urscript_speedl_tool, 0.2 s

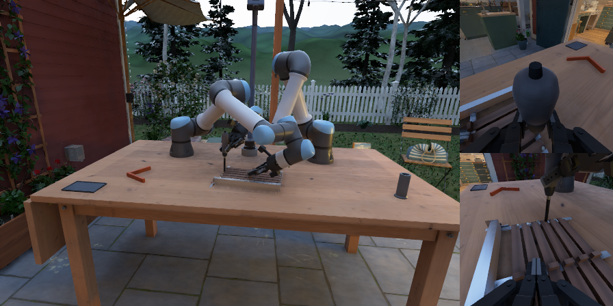R 110 423 1118, -74 53 41, 48 0 88, 0. L -17 337 1229, -57 56 -60, -72 0 69, 29. Camera 470, 0 28 96, 100 -1 0

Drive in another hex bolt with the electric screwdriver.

speedl(in_tool([0.000, 0.000, 0.000, 0.00, 0.00, 0.00]), a=5) # right
rq_move(255) # right
speedl(in_tool([0.000, 0.000, 0.000, 0.00, 0.00, 0.00]), a=5) # left
rq_move(255) # left
